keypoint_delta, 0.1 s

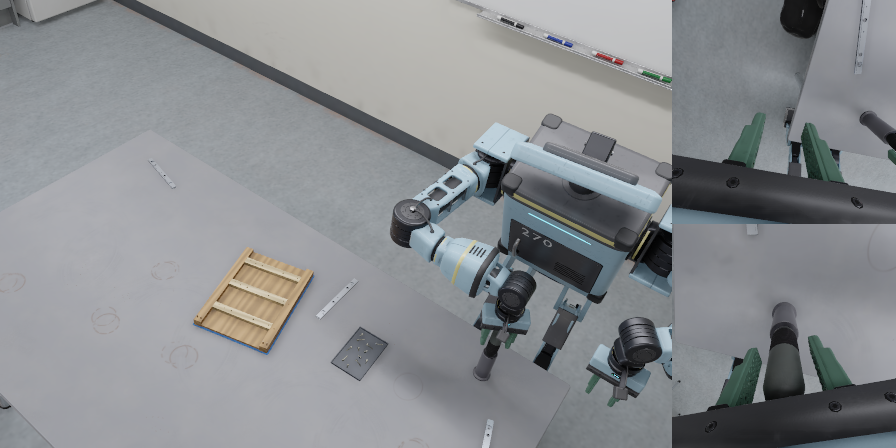R 498 1297 922, 1 100 1, -99 1 14, 52. L 676 1199 721, 0 100 0, -79 0 61, 40. Base. Camera 2212, 5 70 71, 100 -7 0

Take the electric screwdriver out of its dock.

R500501500500500500500500499 L500500500 B500500500
